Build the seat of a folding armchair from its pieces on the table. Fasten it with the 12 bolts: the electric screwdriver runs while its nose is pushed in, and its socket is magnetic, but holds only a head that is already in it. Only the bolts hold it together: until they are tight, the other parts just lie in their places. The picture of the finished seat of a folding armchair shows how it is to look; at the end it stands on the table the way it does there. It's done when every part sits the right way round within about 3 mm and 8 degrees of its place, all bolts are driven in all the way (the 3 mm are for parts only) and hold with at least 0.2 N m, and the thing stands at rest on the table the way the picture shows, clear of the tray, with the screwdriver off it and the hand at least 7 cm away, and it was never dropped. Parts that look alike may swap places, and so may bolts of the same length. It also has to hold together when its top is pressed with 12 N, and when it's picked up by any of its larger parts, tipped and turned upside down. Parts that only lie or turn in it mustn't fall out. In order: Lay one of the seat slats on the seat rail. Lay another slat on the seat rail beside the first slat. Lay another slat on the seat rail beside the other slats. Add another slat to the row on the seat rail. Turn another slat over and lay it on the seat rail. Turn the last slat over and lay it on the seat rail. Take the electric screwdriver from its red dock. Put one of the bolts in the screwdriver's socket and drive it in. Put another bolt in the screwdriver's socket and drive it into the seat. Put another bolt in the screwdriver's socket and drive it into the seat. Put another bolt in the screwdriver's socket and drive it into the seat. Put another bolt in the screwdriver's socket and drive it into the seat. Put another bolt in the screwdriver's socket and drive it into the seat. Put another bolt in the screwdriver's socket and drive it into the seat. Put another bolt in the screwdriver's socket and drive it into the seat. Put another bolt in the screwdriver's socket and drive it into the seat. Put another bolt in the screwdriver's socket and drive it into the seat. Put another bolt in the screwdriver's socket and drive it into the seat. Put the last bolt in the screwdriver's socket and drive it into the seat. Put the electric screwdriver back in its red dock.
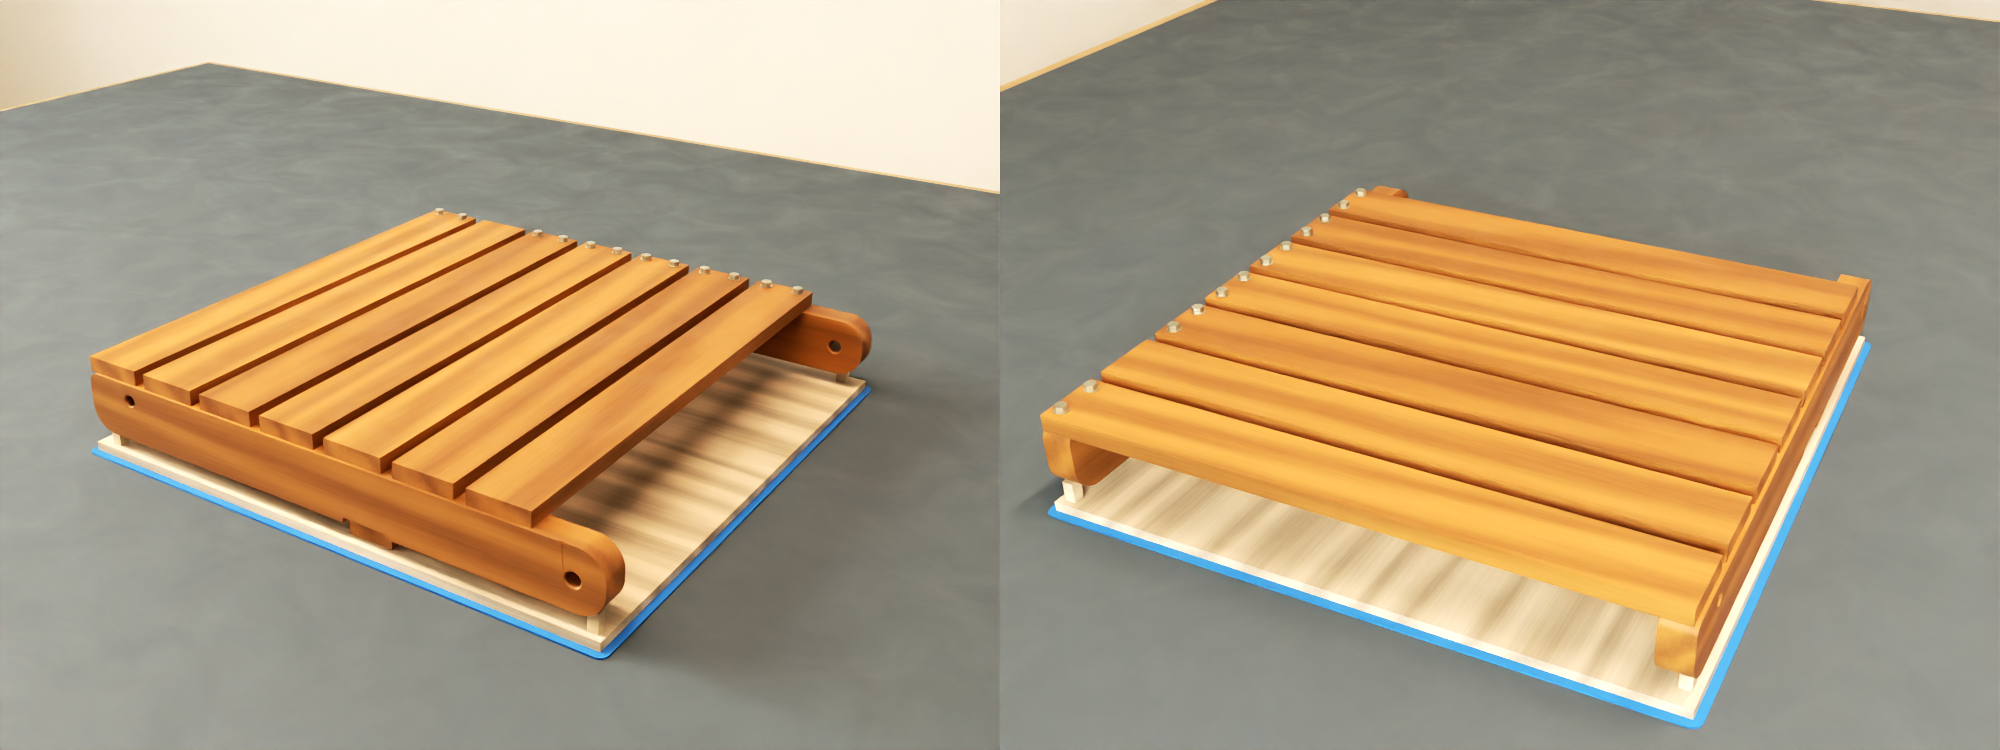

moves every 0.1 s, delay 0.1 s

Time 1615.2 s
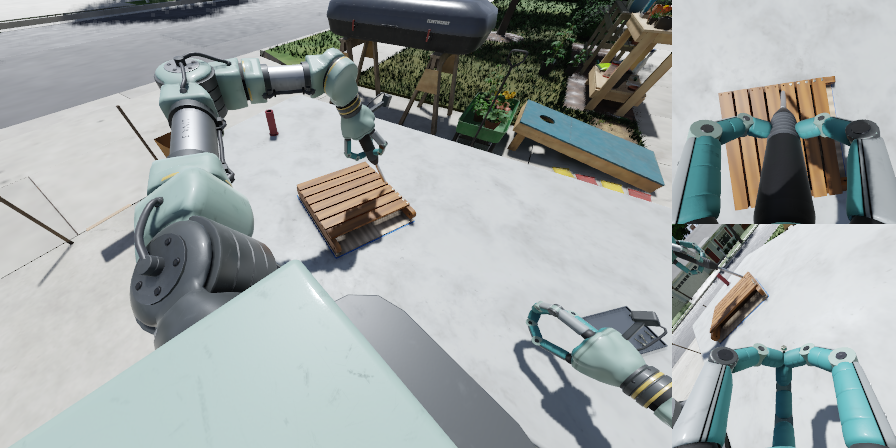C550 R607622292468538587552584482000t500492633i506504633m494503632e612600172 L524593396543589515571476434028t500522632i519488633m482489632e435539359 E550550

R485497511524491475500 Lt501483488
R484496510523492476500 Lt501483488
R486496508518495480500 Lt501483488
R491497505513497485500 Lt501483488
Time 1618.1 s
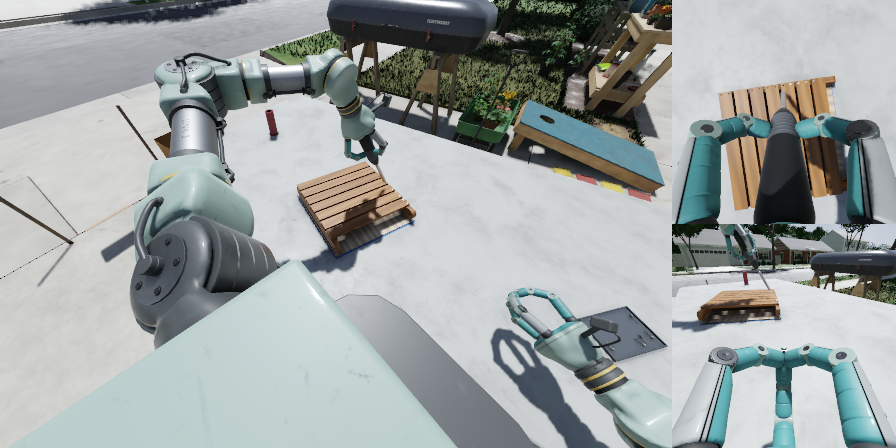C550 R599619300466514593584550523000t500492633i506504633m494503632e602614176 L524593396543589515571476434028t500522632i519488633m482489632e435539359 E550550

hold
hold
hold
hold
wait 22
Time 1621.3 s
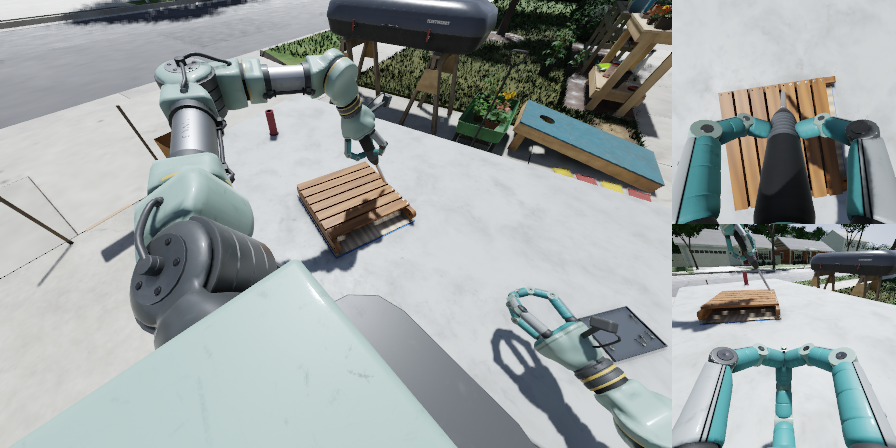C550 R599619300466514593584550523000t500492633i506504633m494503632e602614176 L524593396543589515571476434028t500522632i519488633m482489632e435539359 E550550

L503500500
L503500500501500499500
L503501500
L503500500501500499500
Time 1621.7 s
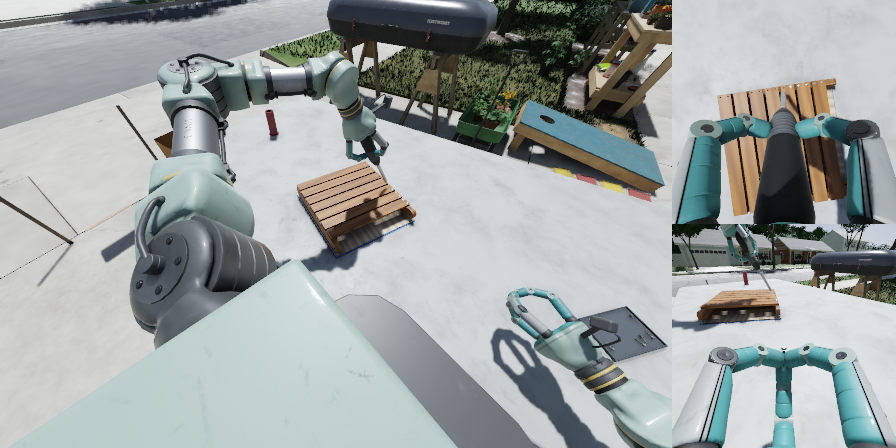C550 R599619300466514593584550523000t500492633i506504633m494503632e602614176 L525595397544588515571475434028t500522632i519488633m482489632e435539359 E550550

L504500500
L504500499501500499500
L503499499
L501499498500500499500
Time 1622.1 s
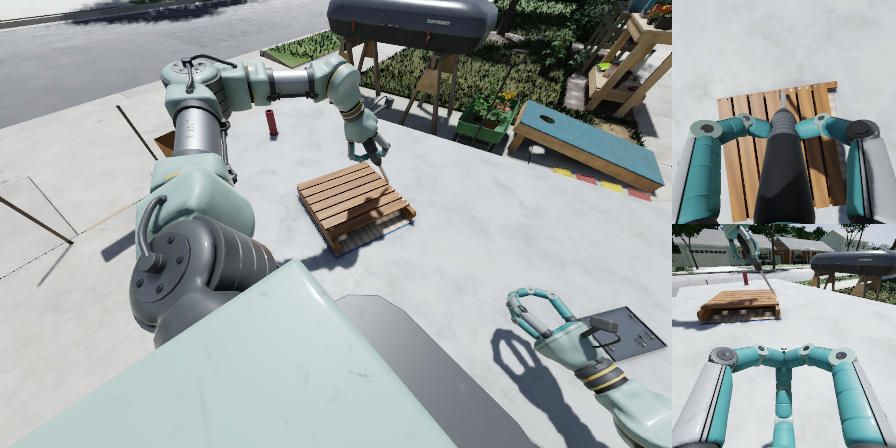C550 R598619300466514593584550523000t500492633i506504633m494503632e602614176 L527596397545588516571475434028t500522632i519488633m482489632e436540360 E550550

L500498498
hold
hold
hold
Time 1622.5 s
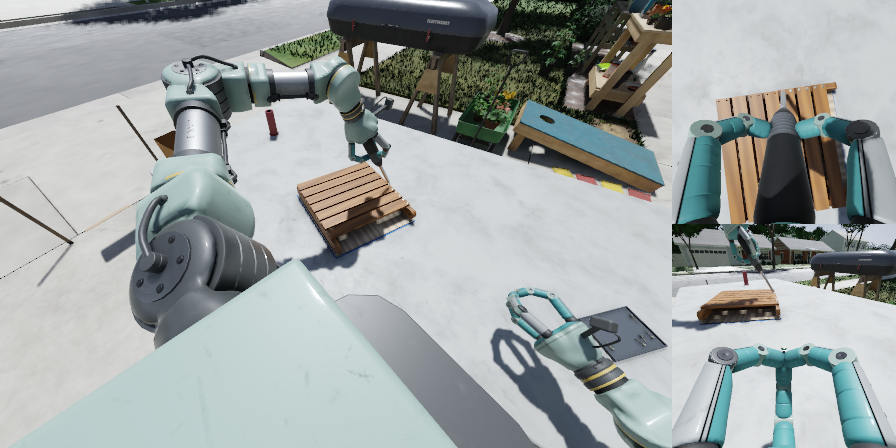C550 R599619300466514593584550523000t500492633i506504633m494503632e602614176 L527596397546587515571474434028t500522632i519488633m482489632e436540360 E550550

hold
hold
hold
hold
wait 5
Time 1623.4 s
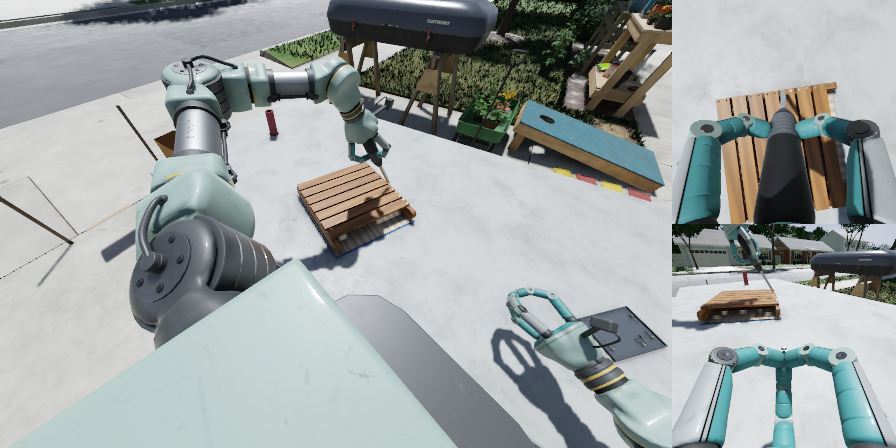C550 R599619300466514593584550523000t500492633i506504633m494503632e602614176 L527596397546588515571475434028t500522632i519488633m482489632e436540360 E550550

hold
Lm514507491
hold
Lt501484489
Lt501484489
Lt501484489
Lt501484489
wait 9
L501499498
L501501498501500500500
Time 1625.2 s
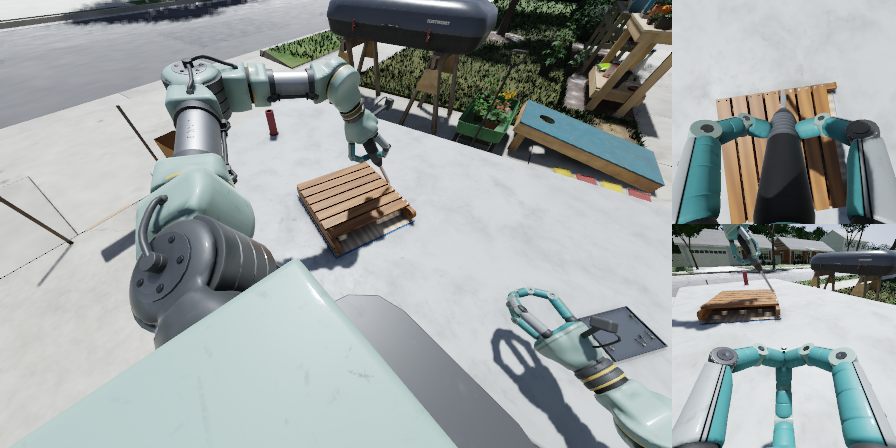C550 R599619300466514593584550523000t500492633i506504633m494503632e602614176 L527596397546588515571475434028t500522632i519488633m482489632e436540360 E550550

hold
L499500498
hold
L499499498
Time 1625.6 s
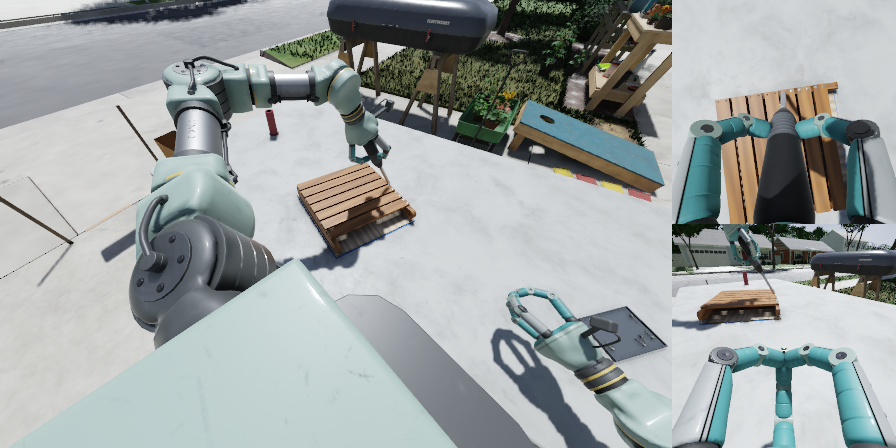C550 R598619300466514593584550523000t500492633i506504633m494503632e602614176 L527597397546587516571475434028t500522632i519488633m482489632e437540360 E550550

hold
L499498498
L499497498500500501500
L502496499499500503500
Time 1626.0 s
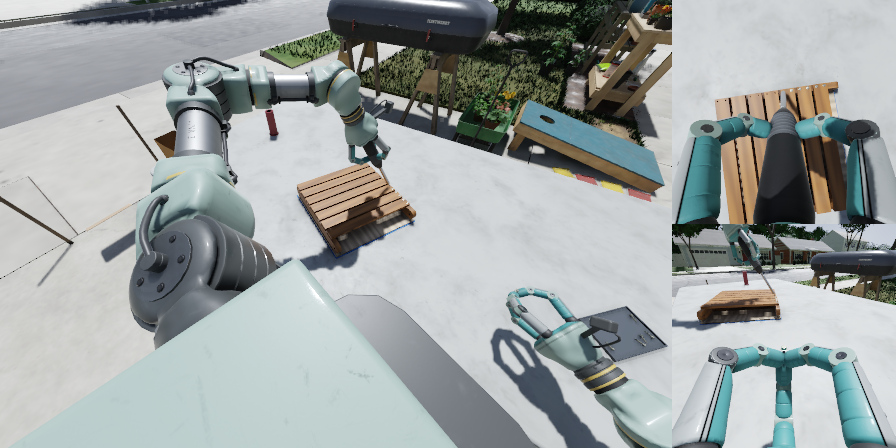C550 R599619300466514593584550523000t500492633i506504633m494503632e602614176 L527598397546587516571475434028t500522632i519488633m482489632e436541360 E550550

L508493502498500506500t501484489e524486506
L513491504496500510500t501483489i479516480
L517489505496500513500t501483489m515508491
L519489505495500515500t501483489
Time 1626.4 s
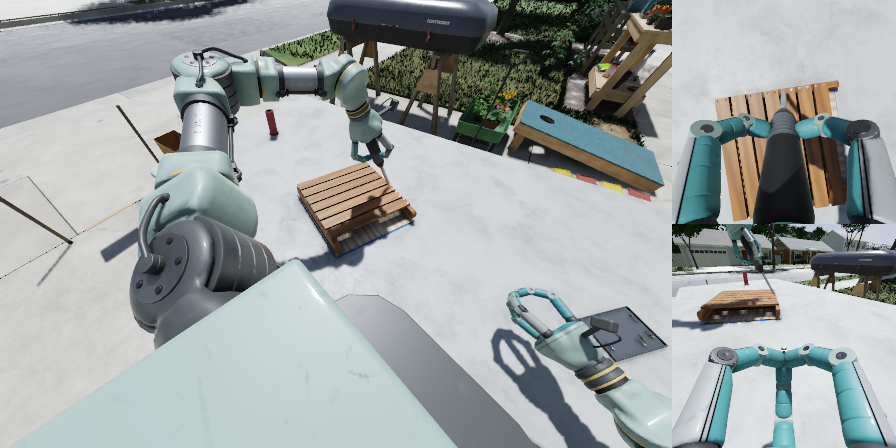C550 R599619300466514593584550523000t500492633i506504633m494503632e602614176 L529597398541590514572477434028t500522632i519488633m482489632e443536361 E550550

L522489506495500516500
L524490507494500517500t501484489i479516481
L525491507495500517500t501484489
L525493507495500516500t501484489
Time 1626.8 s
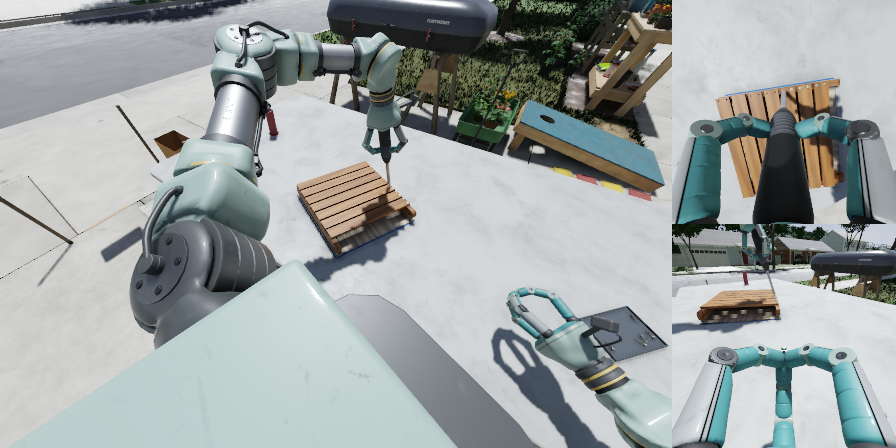C550 R598619300466514593584550523000t500492633i506504633m494503632e602614176 L537593401520598506575488435028t500522632i519488633m482489632e464529363 E550550

L522494506496500514500t501484489
L518496504496500511500t501484489
L511497501498500507500t501484489m514508491
Lt501484489
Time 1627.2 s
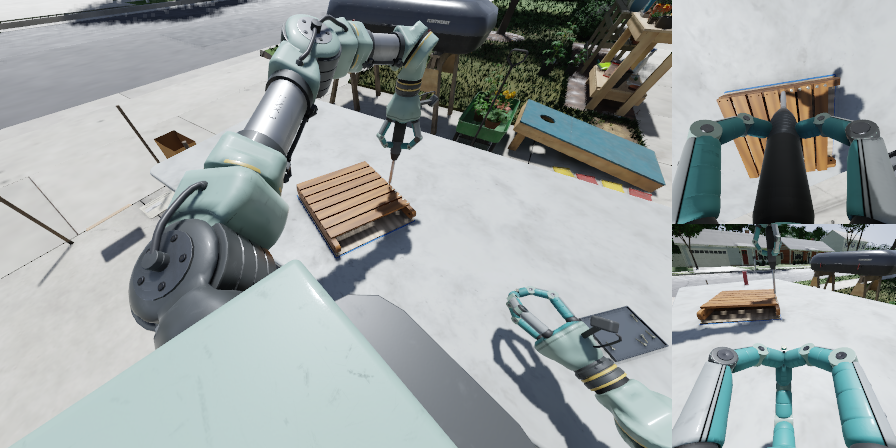C550 R598619300466514593584550523000t500492633i506504633m494503632e601614176 L545592404501600499577498436028t500522632i519489633m482489632e489527360 E550550

Lt501484489
L498497499t501484489
Lt501484489
R500498499 Lt501484489
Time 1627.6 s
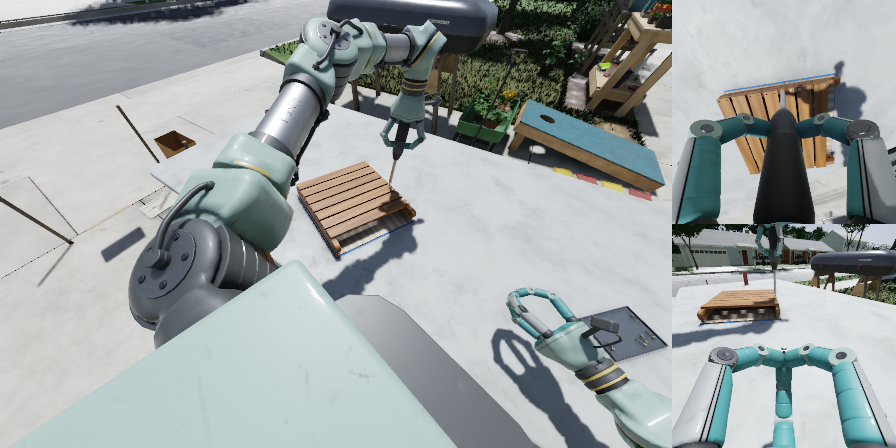C550 R598619299466514593584550523000t500492633i506504633m494503632e602614176 L547592404498600498577500436028t500522632i519489633m482489632e494528359 E550550

Lt501484489
Lt501484489
Lt501484489
Lt501484489
L499498498501500499500t501484489
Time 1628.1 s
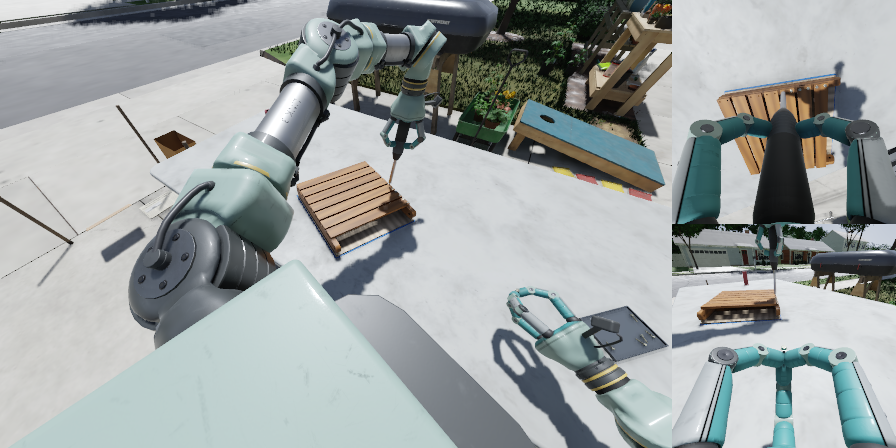C550 R598619299466514593584550523000t500492633i506504633m494503632e602614176 L547592404498600498577500436028t500522632i519489633m482489632e494528359 E550550

L499500498t501484489
L499501498501500498500t501484489
L499502498502500498500t501484489
L499501499502500498500t501484489
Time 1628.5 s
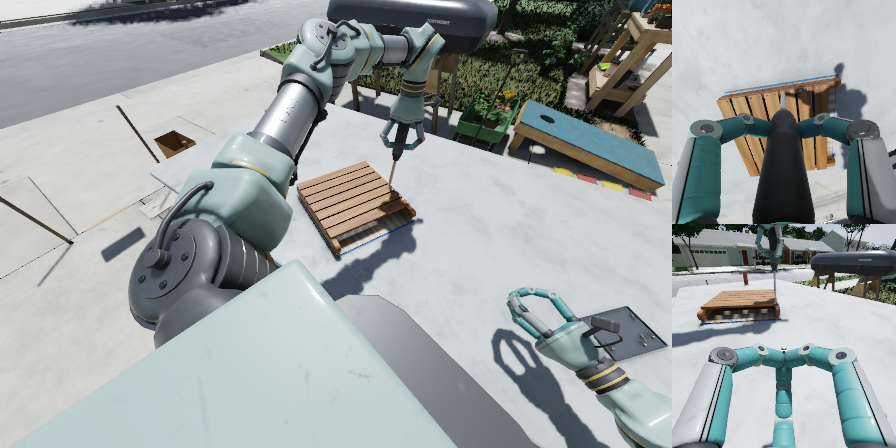C550 R598619299466514593584550523000t500492633i506504633m494503632e602614176 L547593404500600499577500436028t500522632i519489633m482489631e493528360 E550550

L499501499t501484489i478516480
L499501499t501484489
L499502499
L499497499t501483489i477516479m515509491
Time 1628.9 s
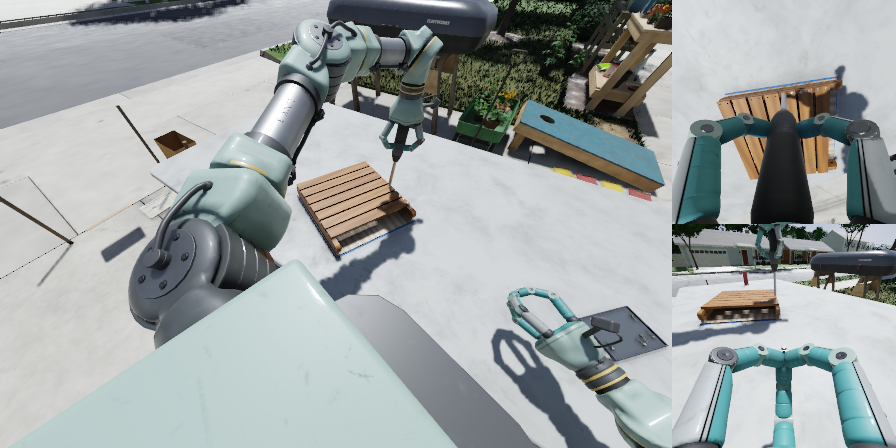C550 R598619300466514593584550523000t500492633i506504633m494503632e602614176 L547594405501600500577500436028t500522632i519489633m482489631e491528360 E550550

L499497499t501483488
Lt501483488
Lt501483488
Lt501483488
Lt501483488
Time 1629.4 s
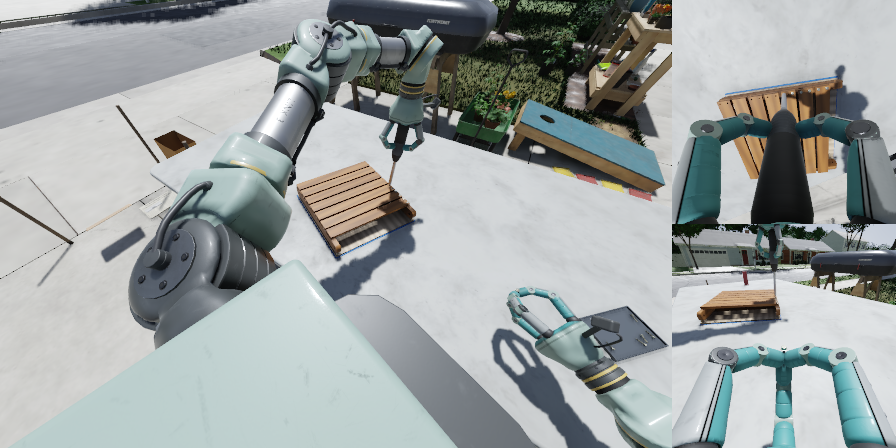C550 R598619300466514593584550523000t500492633i506504633m494503632e602614176 L546593405501600500577500436028t500522632i519489633m482489631e491528360 E550550

Lt501483488
Lt501483488
Lt501483488
hold
Li478516480
hold
Lt501483488i478516479
Lt501483488
Lt501483488
Lt501483488
Lt501483488
Lt501483488
Lt501483488
Lt501483488
Lt501483488
Lt501483488
Lt501483488
Lt501483488
Lt501483488i477516479
Lt501483488
Lt501483488
Lt501483488i478516479
Lt501483488
Lt501483488
L500500499t500491495i487509491m508505496
L500503499t500499500i499500500m501500500
L499506498500500500500
